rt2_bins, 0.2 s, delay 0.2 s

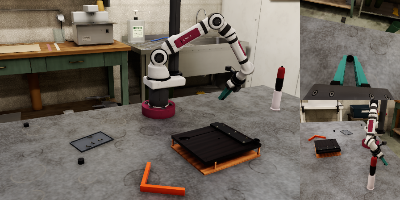R 15 382 37, -61 -7 -79, -12 99 0, 21. Camera 1182 -538 537, -87 36 -34, 38 92 0

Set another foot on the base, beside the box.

0 160 119 132 127 128 94 223
